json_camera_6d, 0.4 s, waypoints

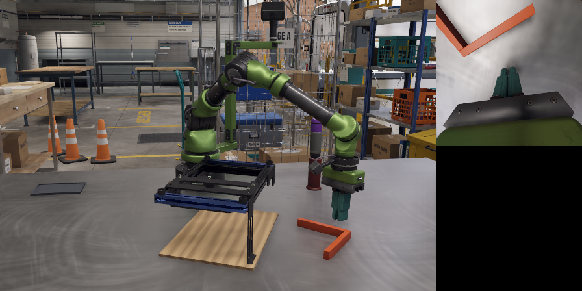R 309 175 1059, -1 98 21, -59 -18 79, 6. Camera 431, 0 -97 -22
{"arm": {"position": [0.309, 0.175, 1.059], "rotation": [-0.808, 0.114, -0.578, -0.589, -0.177, 0.789], "gripper": 0.006}}

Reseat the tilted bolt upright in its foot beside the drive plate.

{"arm": {"position": [0.228, 0.149, 0.962], "rotation": [-0.720, -0.289, -0.631, -0.606, -0.183, 0.774], "gripper": 0.000}}
